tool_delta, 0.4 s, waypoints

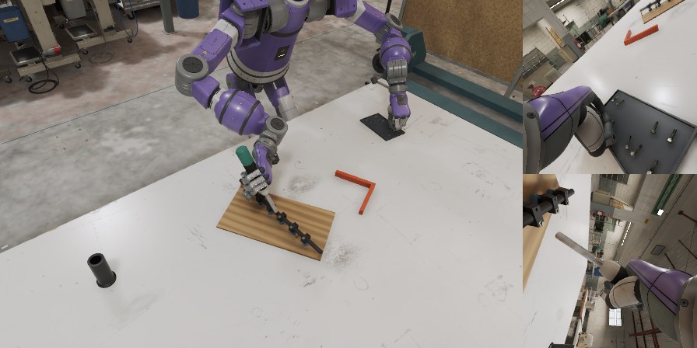R -57 675 634, -77 32 -55, 47 -27 -84, 0, tips 35 64 103, 20 37 69, 6 36 68, -9 33 62. L 506 838 1126, 0 100 -3, -14 3 99, 0, tips 18 -40 105, 19 -54 107, 7 -44 66, -10 -42 59. Base. Camera 1596, 0 69 72, 100 -1 0

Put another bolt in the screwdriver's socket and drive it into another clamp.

R500500500500501500500t499501499i502509489m500507490r499510492 L500500493500500500501t500499500i500503499m500500500r500500500 B500500500
